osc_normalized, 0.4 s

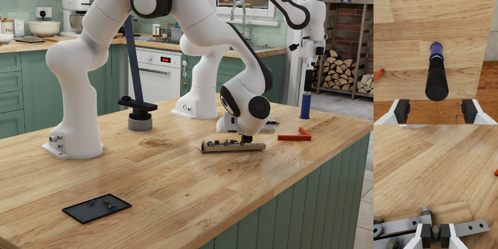R 470 30 835, -55 65 -53, 76 65 0, 11. L 430 666 1015, 0 0 -100, 5 100 0, 62. Camera 1260 -1361 1295, -58 77 -27, 79 61 3

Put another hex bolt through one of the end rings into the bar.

[0.000, 0.000, -0.053, 0.000, 0.000, 0.000, 1.00, -0.001, 0.001, 0.000, 0.000, 0.000, 0.000, -0.54]
